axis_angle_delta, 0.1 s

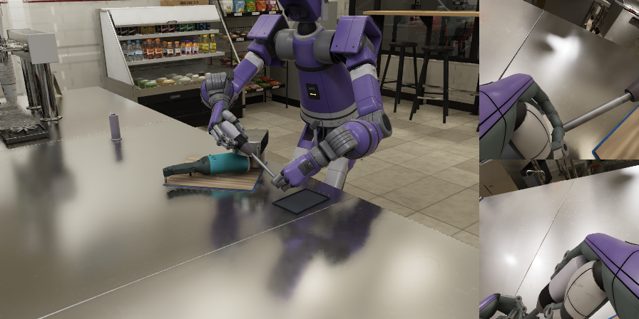R 624 92 176, -10 78 -61, 95 -9 -28, 29, tips 15 22 124, 23 66 125, 6 67 126, -10 43 55. L 598 207 67, -11 -80 -60, -98 -2 20, 0, tips 17 -39 106, 19 -51 108, 6 -44 66, -10 -42 59. Base. Camera 1578 892 572, -72 -60 -34, -63 77 -2

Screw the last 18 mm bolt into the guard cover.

right position: -0.1 0.1 0.0; rotation: 0.35 0.27 -0.90 0.1; gripper: 1.4; thumb: 0.4 3.1 -1.0; index: -0.2 -1.4 -0.4; middle: 0.0 -1.6 -0.7; ring: 0.0 0.0 0.0
left position: 0.0 -0.1 0.1; rotation: -0.34 -0.89 -0.30 0.1; gripper: 0.1; thumb: 0.1 -0.4 -0.2; index: 0.2 0.6 -0.5; middle: 0.0 0.0 0.2; ring: 0.0 0.0 0.0
